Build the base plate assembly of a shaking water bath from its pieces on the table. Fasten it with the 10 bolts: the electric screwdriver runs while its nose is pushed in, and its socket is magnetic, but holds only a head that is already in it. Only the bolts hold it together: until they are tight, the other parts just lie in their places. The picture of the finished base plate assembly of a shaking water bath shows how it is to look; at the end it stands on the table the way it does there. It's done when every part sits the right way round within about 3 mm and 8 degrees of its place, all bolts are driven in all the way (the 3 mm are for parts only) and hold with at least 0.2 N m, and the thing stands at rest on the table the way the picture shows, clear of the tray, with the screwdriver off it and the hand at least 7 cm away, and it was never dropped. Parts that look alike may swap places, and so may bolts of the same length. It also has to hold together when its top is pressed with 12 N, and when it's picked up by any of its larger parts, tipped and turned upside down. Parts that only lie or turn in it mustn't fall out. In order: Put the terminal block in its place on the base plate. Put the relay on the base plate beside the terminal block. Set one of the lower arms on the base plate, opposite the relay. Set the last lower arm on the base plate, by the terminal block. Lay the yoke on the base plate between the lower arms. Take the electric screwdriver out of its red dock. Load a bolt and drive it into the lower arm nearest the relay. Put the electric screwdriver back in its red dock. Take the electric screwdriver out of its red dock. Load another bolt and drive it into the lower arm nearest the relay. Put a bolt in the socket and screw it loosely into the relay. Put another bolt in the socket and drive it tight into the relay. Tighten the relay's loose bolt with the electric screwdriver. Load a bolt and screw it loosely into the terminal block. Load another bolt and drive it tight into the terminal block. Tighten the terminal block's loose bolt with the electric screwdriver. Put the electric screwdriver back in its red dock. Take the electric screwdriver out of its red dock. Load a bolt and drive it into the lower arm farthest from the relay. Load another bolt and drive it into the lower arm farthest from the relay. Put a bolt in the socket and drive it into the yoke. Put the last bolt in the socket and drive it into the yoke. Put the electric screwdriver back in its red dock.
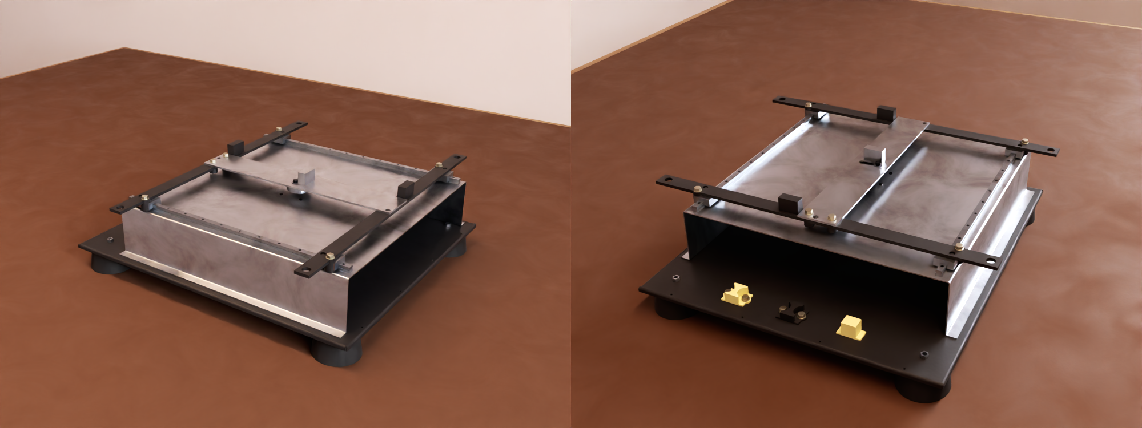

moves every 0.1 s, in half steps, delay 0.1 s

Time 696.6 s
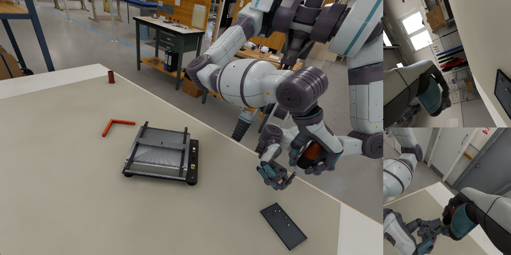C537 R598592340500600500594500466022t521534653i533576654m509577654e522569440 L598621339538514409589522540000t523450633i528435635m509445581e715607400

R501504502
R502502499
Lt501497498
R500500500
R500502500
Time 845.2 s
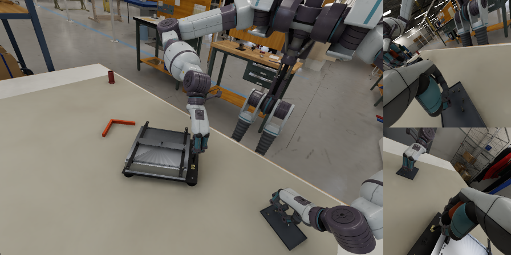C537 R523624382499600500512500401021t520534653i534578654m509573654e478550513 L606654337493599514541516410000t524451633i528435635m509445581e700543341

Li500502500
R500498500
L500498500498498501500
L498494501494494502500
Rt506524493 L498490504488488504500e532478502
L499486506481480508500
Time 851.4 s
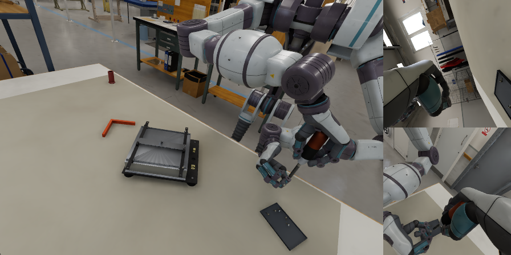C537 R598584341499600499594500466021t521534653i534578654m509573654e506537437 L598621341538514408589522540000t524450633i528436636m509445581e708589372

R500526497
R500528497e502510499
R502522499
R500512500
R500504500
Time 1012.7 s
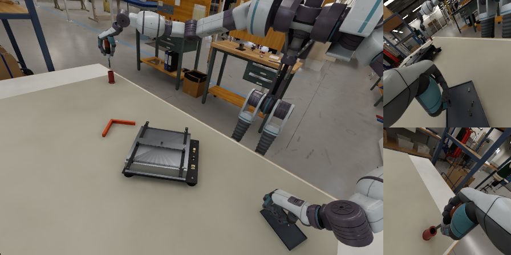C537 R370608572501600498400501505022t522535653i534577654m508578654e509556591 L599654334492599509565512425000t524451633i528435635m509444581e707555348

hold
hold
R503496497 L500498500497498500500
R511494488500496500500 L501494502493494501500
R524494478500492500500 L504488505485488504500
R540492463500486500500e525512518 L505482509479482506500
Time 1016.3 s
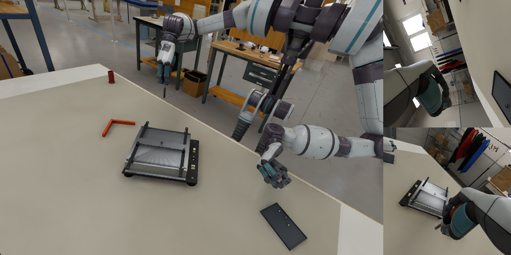C537 R483592458500600502478502402022t521535653i535577654m508578654e509553593 L599621341536516408589522539000t524451633i528435635m509444581e715600388

R560486441499478498500e446456459 Lt500497499
R552488450499482498500e465494456
R548490454499484498500e490560446
R554492446497480497500e500600426 Li501503498
R561488436499476498500 Lt501497498
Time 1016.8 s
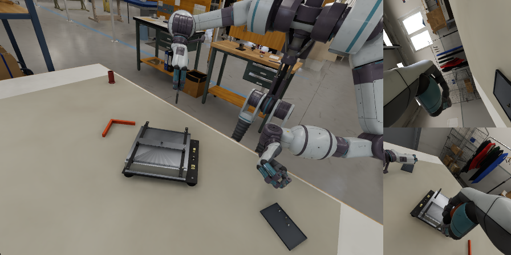C537 R499589443500600502498502400021t521535653i535577654m508578654e497551580 L599622341538514408589522540000t524451633i528436635m509444581e714600389

R568488428500476500500e485570399
R571484422498474501500
R574488423499474498500
R572490427499474498500
R572488430500474500500e489532388
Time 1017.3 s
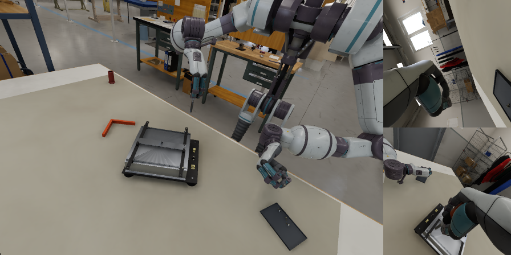C537 R518586423500600502521502402021t521535653i535577654m508578654e494571552 L599622341538515409589522540000t524451633i529436635m509444581e714600389

R573488428500474500500
R575488427499474498500
R575488427499474498500 Li500502499
R575486427500474500500t503525492
R574484425500474500500
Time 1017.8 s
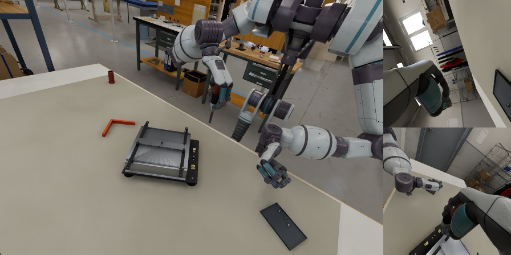C537 R538584403499600502545502411021t521535653i535576654m508578654e494579521 L599622341538514408589522540000t524451633i528436635m509444581e714600389

R575484424499474498500
R575484427499474498500i497488496
R576484429500474500500
R576484429500474500500
R575486427499474498500
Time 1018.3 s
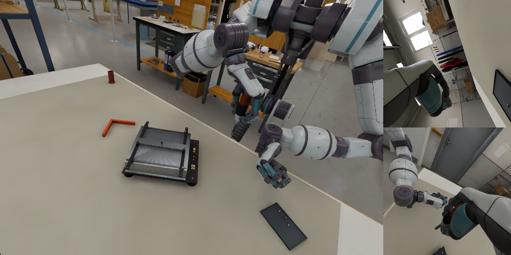C537 R558580383499600502566503425021t522535653i534577654m508578654e500580488 L599622341538514408589522540000t524451633i528436635m509444581e714600389

R572488427497474500500 Lt501496498
R572488427497474500500t502525492
R573486428500474500500
R574484430500474500500e554480405
R574484430497474500500
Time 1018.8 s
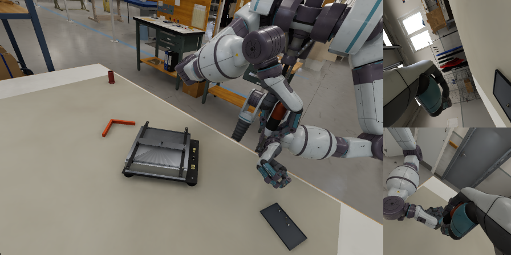C537 R578577362498600502583503444021t522535653i534577654m508578654e510576460 L599622341538514408589522540000t524451633i528436635m509444581e714600389

R574486430497476500500
R573490431500476500500
R556510445500480500500
R533534468497488500500
R511542488497496500500
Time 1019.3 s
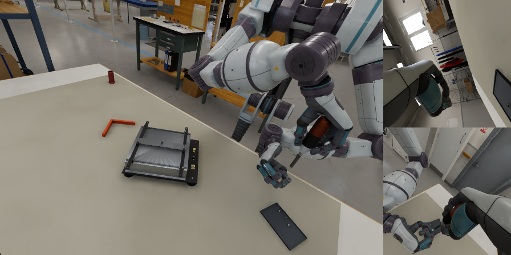C537 R597576344498600502593503464021t522535653i534577654m508578654e526569438 L599622341538515408589522540000t524451633i528436635m509444581e714600389

R500536497
R497520500
hold
hold
Li500502500
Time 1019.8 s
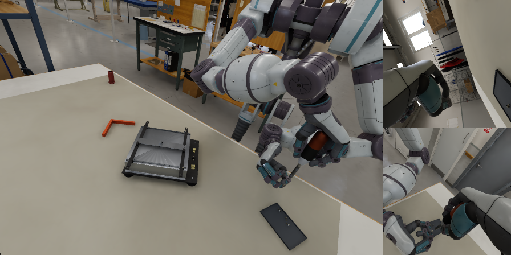C537 R599584342498600501594503466021t522535653i534577654m508578654e528572438 L599622341537515408589522540000t524451633i528436635m509444581e714600389

hold
hold
hold
hold
hold
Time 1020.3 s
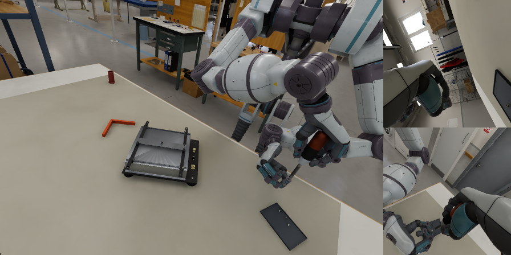C537 R599584342498600501594503466021t522535653i534577654m508578654e528572438 L599622341538515408589522540000t524451633i528437635m509444581e714600389

hold
Rt501525492
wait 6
R498500501
R500510503
R500520503
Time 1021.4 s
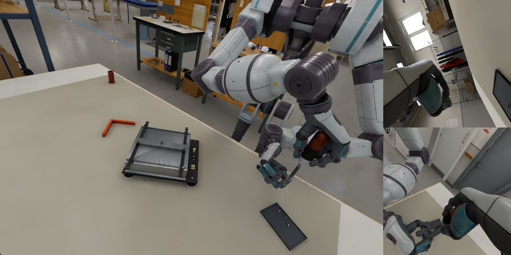C537 R599584342498600501594503466021t521535653i534577654m508578654e528572439 L599622341538515408589522540000t524451633i528437635m509444581e714600389

R500526503
R500526503
R500520503
R500512500
R500504500
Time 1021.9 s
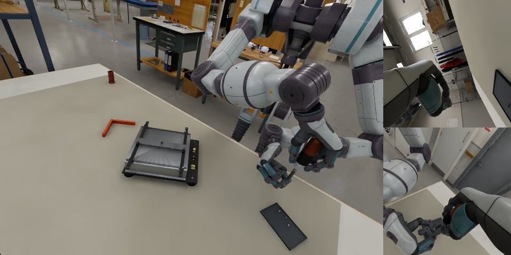C537 R599591343498600501594503466021t521535653i534577654m508578654e528575441 L599622341538515408589522540000t524451633i528437635m509444581e714600389

R500502500
R500502500
R500502500
L500498500
R500500500
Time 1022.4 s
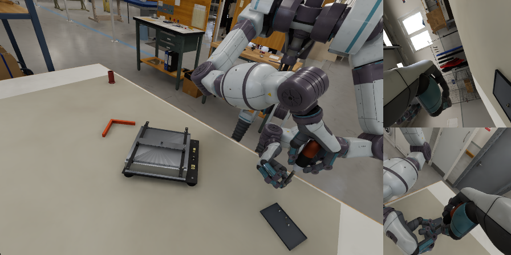C537 R599592343498600501594503466021t521535653i534577654m508578654e528576441 L599622341538515408589522540000t524451633i528437635m509444581e714600389

hold
R498500501
hold
R500498500
hold
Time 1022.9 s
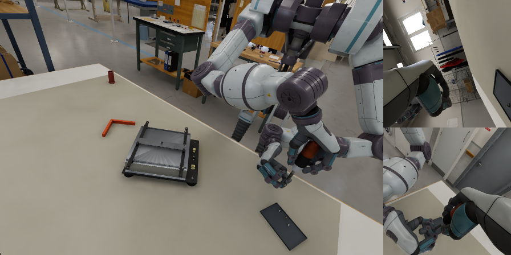C537 R598593343498600501594502466021t521535653i534577654m508578654e528576442 L599621341538515408589522540000t524451633i528437635m509444581e714600389

hold
Li500501500
hold
R500500500
R502502499
hold
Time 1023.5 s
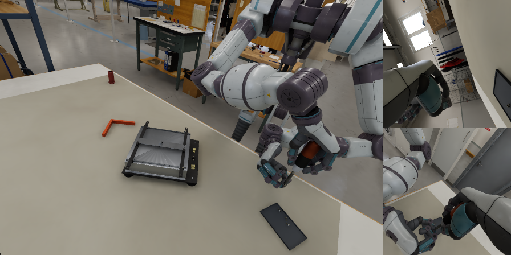C537 R599593342498600501594503466021t521535653i534577654m508578654e528576441 L599621341538515408589522540000t524451633i528437635m509444581e714600389

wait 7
R500498500
hold
hold
hold
hold
R500500500
hold
R500500500
hold
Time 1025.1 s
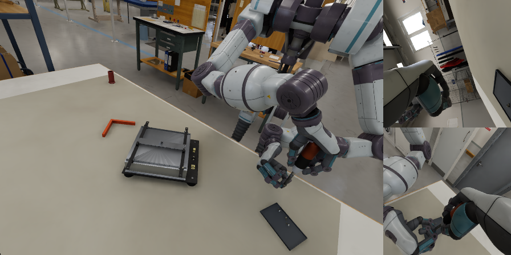C537 R599594342498600501594503466021t521535653i534577654m508578654e529576441 L599621341538515408589522540000t524451633i528437635m509444581e714600389

hold
hold
hold
R501498502
R503500500
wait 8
R500500500m500488495
hold
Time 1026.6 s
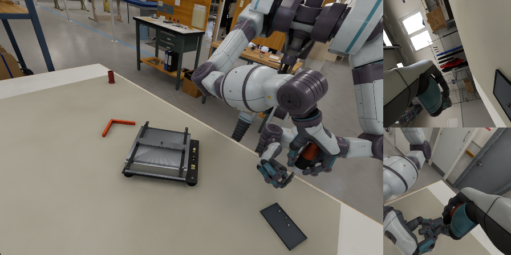C537 R599594342498600501594503466021t521535653i534577654m508578654e529577441 L599621341538515408589522540000t524451633i528437635m509444581e714600389

hold
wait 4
R500500500
hold
hold
hold
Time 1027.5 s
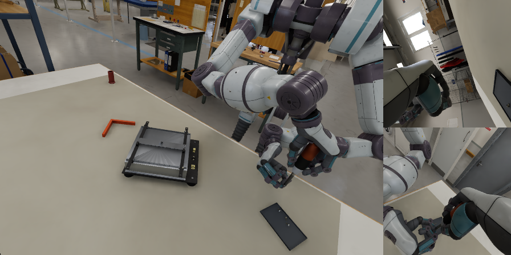C537 R599594342498600501594502466021t521535653i534577654m508578654e529577441 L599621341538515408589522540000t524451633i528436635m509444581e714600389

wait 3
R500498500502502499500
R500500500502510499500
R500500500500520500500
R500498500500524500500
R500498500500524500500
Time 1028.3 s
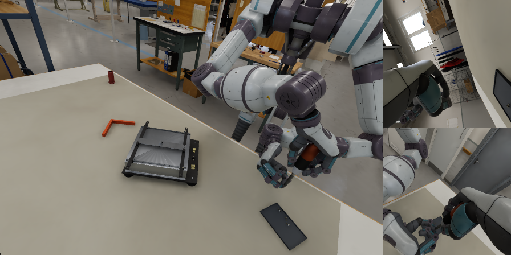C537 R599595342498600502591502459021t521535653i534577654m508578654e529578443 L599622341537515408589522540000t524451633i528436635m509444581e714600389

R501500502500524500500
R501500502500524500500
R501498502500524500500 Li500502499
R501498502500524500500
R501500502500524500500
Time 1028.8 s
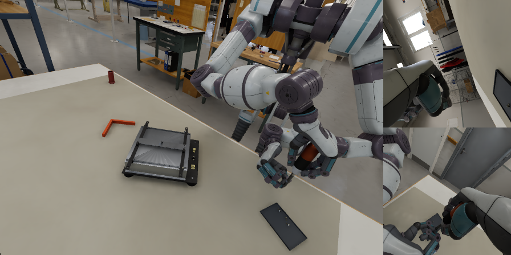C537 R599595342499600503579502439021t521535653i534577654m508578654e528581446 L599621341537515408589522540000t524451633i528436635m509444581e714600389

R498500501498524501500
R500500500498524501500
R500498500500524500500
R502498499500524500500
R502500499500524500500
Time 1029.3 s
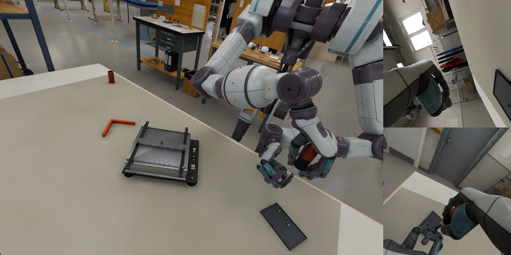C537 R599595342499600502563502422021t521535653i534577654m508578654e529584449 L599621341537515408589522540000t524451633i528436635m509444581e714600389

R501500502500524500500t502525492
R500500503500524500500
R500498503500524500500
R501498502500524500500
R500500500500524500500 L500500500
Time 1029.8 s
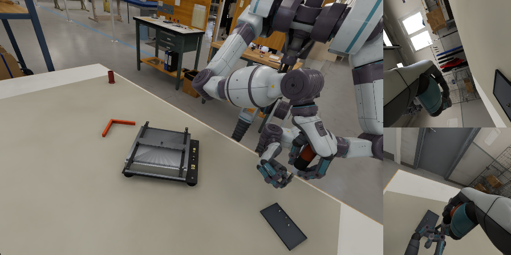C537 R599595342500600503543502410021t521535653i534577654m508578654e531587451 L599621341537515408589522540000t524451633i528437635m509444581e714600389

R500500500500524500500
R502498499500524500500 Lt500496498
R503498500501524502500
R501500502501524502500
R500500500498524501500
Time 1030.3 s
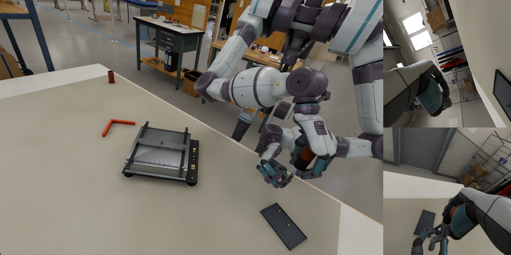C537 R599595342501600503521502402021t521535653i534577654m508578654e535590451 L599622341538515408589522540000t524451633i528437635m509444581e714600389

R500498500500524500500
R500498500500524500500
R500500500500524500500
R501500502501524502500
R501498502501524502500
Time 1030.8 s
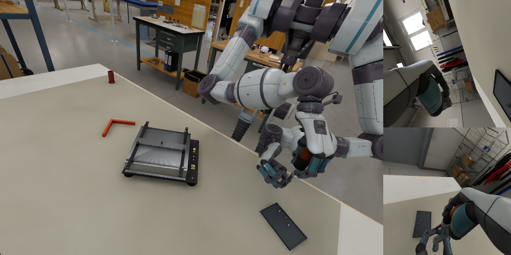C537 R599595342502600502498502400021t521535653i534577654m508578654e540593451 L599622341538515408589522540000t524451633i528437635m509444581e714600389

R501500502500524500500
R501500502500524500500
R502500499501522502500
R502498499501524502500
R501500502501524502500
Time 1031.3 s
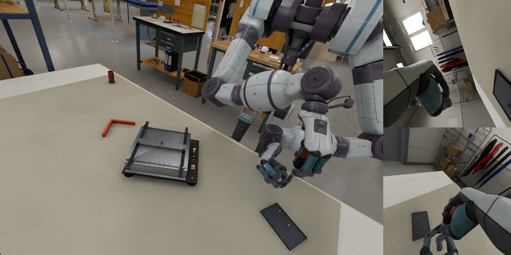C537 R599595342502600502475502403021t521535653i534577654m508578654e545595449 L599622341538514408589522540000t524451633i528437635m509444581e714600389

R501500502500524500500
R500500500500522500500
R500498500501512502500
hold
hold
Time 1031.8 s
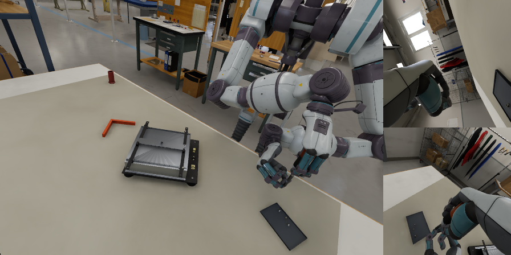C537 R599595342503600502457503410021t521535653i534577654m508578654e550596447 L599622341538514408589522540000t524451633i528437635m509444581e714600389

R501500502500500500500
Re555532515
Lt500497499i500501500
Lt500499500i500501500
Lt500501500i500499500
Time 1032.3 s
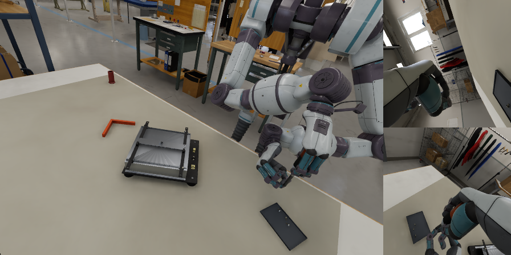C537 R599595342503600502457503410021t521535653i534577654m508578654e557600449 L599622341538515408589522540000t524451633i528437635m509444581e714600389

hold
Lt500502500i500498500
Lt500502500
Lt500505500i499495500
Lt500509499i498489500m500501505
